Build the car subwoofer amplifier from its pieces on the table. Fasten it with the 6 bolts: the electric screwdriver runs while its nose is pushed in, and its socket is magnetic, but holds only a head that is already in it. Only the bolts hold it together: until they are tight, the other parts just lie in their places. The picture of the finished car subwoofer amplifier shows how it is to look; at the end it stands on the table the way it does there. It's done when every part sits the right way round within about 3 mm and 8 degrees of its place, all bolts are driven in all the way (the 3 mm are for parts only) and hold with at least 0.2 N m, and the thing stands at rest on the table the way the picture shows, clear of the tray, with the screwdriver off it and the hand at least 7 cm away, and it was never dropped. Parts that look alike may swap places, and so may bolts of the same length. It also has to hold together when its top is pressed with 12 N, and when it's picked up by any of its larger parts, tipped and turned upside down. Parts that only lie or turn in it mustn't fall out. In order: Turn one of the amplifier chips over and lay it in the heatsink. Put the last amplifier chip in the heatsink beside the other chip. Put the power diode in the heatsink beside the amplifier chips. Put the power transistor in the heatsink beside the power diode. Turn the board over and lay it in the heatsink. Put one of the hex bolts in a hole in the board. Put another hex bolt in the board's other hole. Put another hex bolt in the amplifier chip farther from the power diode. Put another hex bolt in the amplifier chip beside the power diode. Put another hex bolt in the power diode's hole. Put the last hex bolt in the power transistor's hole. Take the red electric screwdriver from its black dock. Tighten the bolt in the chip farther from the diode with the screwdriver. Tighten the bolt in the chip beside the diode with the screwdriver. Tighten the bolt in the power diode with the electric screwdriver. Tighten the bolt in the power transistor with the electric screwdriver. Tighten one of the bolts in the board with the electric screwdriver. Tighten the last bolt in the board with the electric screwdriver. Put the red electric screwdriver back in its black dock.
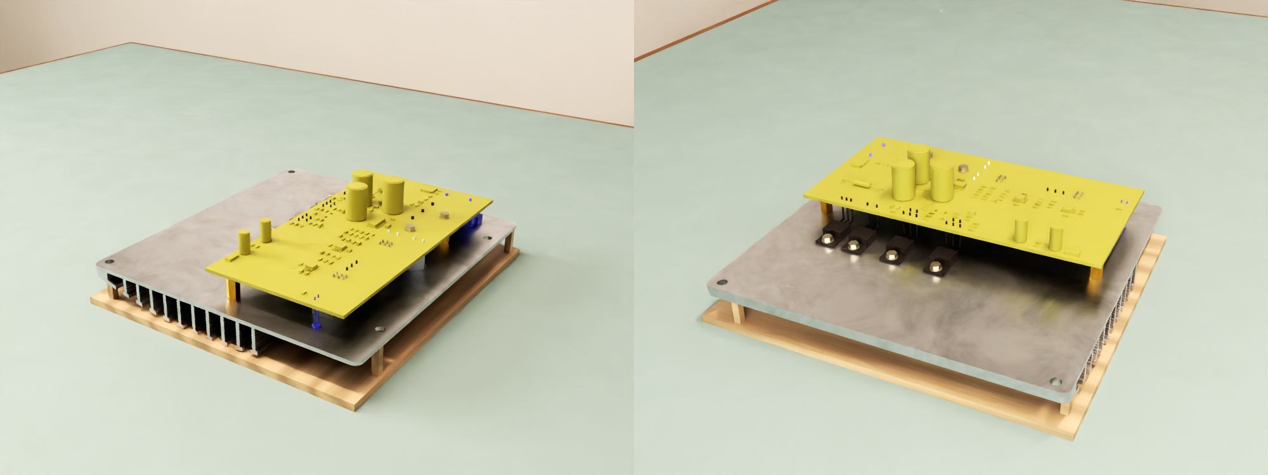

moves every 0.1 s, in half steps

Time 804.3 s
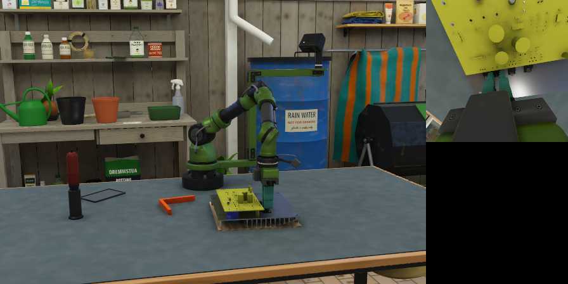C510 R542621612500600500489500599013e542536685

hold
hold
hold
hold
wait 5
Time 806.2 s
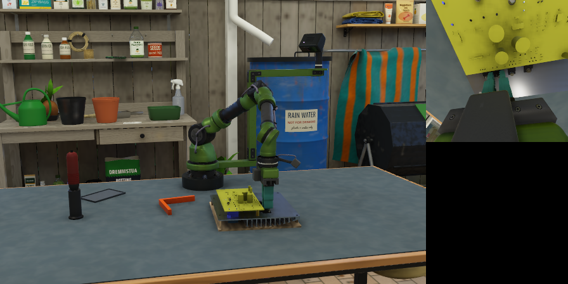C510 R542621612500600500489500599013e542536685

hold
hold
hold
hold
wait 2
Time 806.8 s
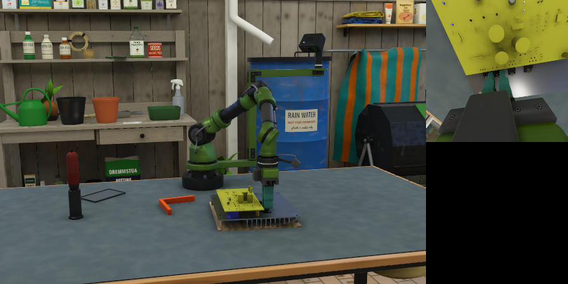C510 R542621612500600500489500599013e542536685

hold
hold
hold
hold
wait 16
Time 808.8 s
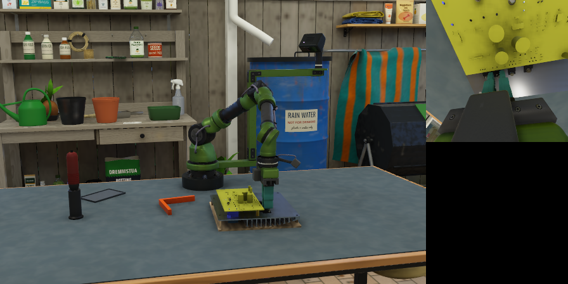C510 R542621612500600500489500599013e542536685

hold
hold
hold
hold
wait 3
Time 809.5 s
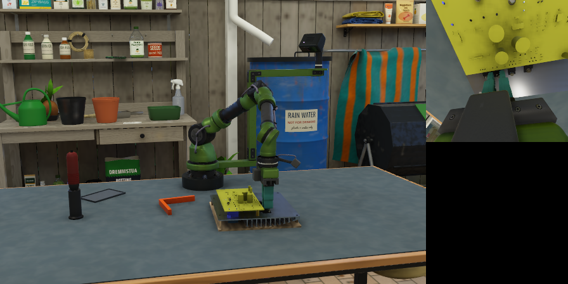C510 R542621612500600500489500599013e542536685

hold
hold
hold
hold
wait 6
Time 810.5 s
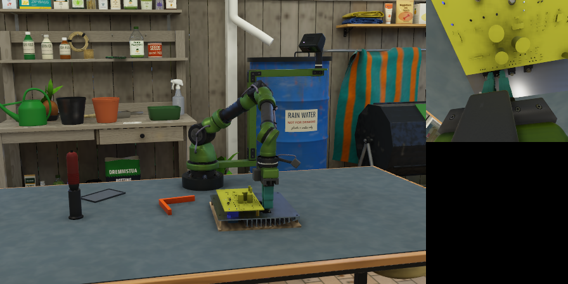C510 R542621612500600500489500599013e542536685

hold
R500502500
R500500500
R499498501
R500496503
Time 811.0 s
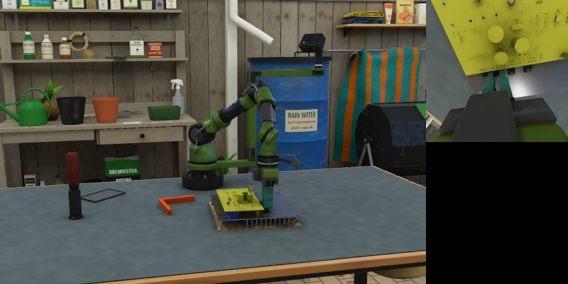C510 R541621613500600500489500599013e542536685

R500496503
R500502503
hold
R500504500
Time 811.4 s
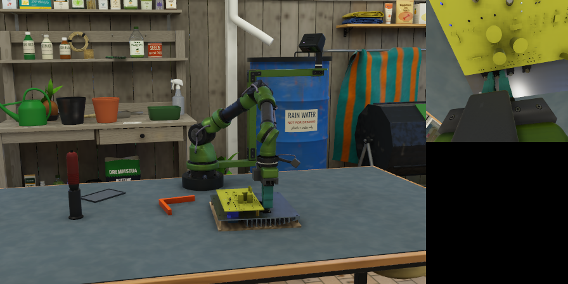C510 R541621613500600500489500599013e542536686

hold
R501502499
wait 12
R500500500500500500497
hold
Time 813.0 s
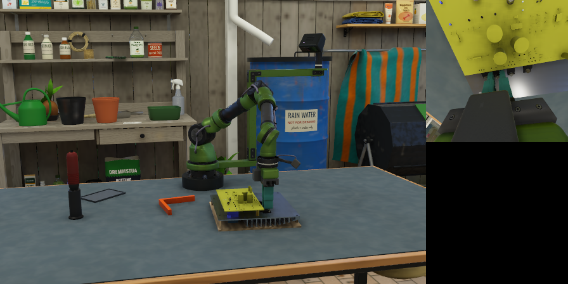C510 R542622613500600500489500599013e542536685

R500500500500500500507
hold
R499500499
R500500497
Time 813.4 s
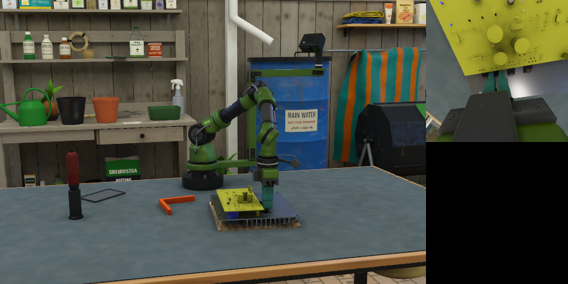C510 R541622613500600500489500599010e542536685

R501500496
R501500496
R499500496
hold
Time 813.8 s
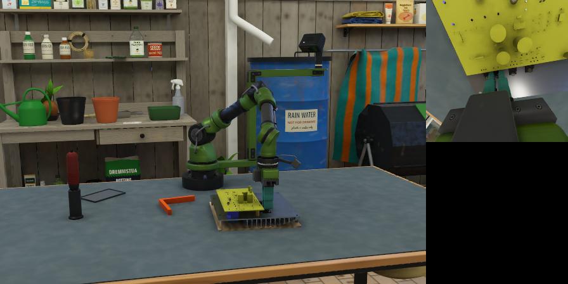C510 R542621612500600500489500599010e542536685

R500500500500500500503
R501500501
R500500503
hold
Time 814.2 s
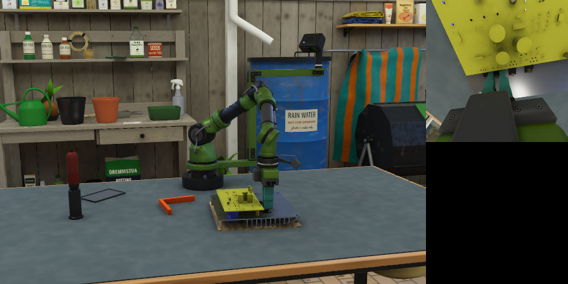C510 R542622612500600500489500599013e542536685

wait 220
R500500500500500500497
R500500500500500500507
R501500501
hold
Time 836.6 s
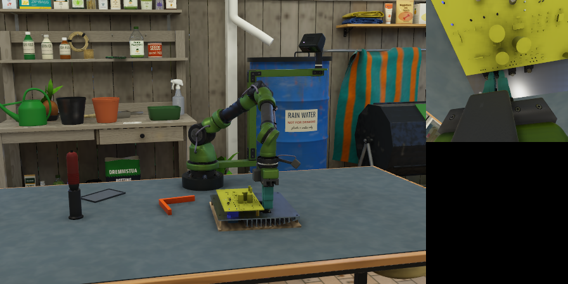C510 R542622612500600500489500599010e542536685

R500500503
R500498503
R501498504
hold
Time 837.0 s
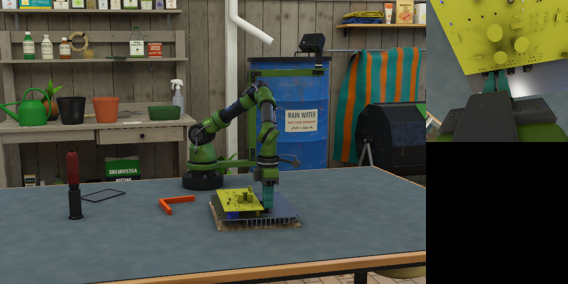C510 R542621613500600500489500599010e542536685

R501500501
hold
hold
hold
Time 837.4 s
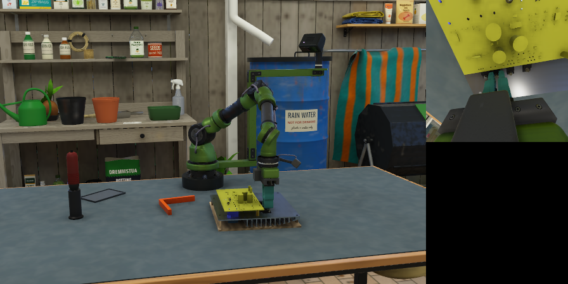C510 R542621613500600500489500599010e542536686

hold
hold
hold
hold
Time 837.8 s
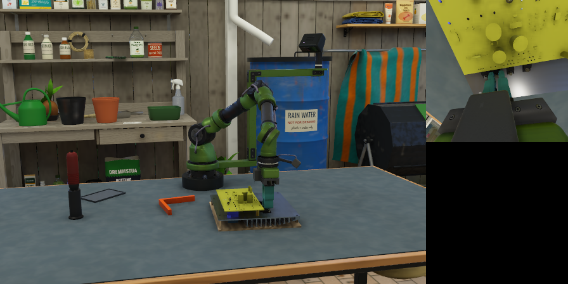C510 R542621613500600500489500599010e542536686

hold
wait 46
R500500500500500500503
R499502499
R500502497
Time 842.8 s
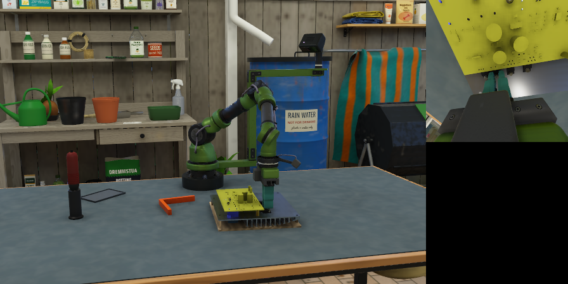C510 R542622613500600500489500599010e542536685

hold
hold
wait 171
R500494500
R500488500500498500500
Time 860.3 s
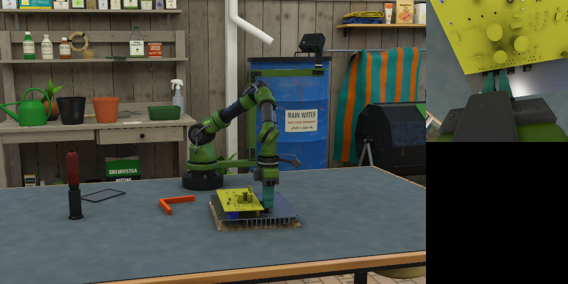C510 R542621613500600500489500599013e542536685

R501478501500492500500
R500472503500484500500
R499468507500476500500
R497468508500472500505
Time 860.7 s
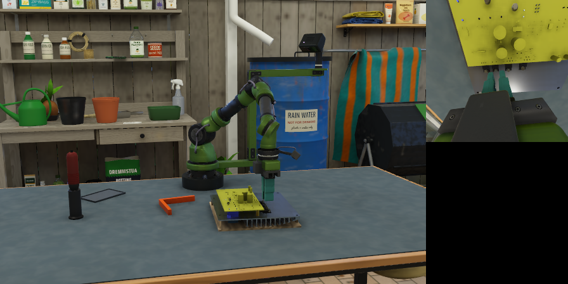C510 R542615614500600500475500597013e540532687

R497472511500468500500
R499476513500464500500
R499482513500462500500
R499486513500462500500
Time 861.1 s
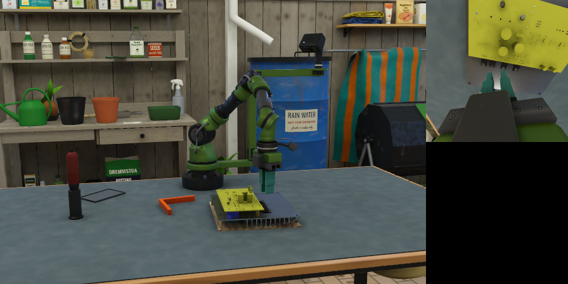C510 R541610616500600500450500587018e536526689

R497488514500462500500
R499490516500462500500
R497494517500464500500e492486511
R497498517500464500500
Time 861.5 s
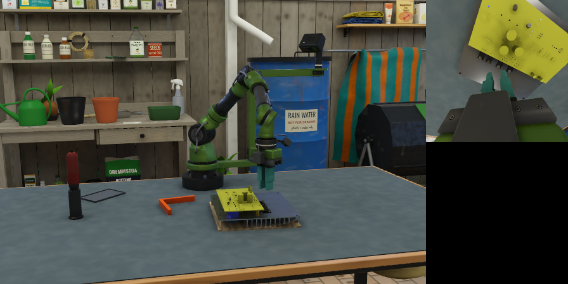C510 R541608620500600499428501569018e533522692

R496498518500464500500
R496502518501462501500
R497504517501462501500
R499506516500464500500
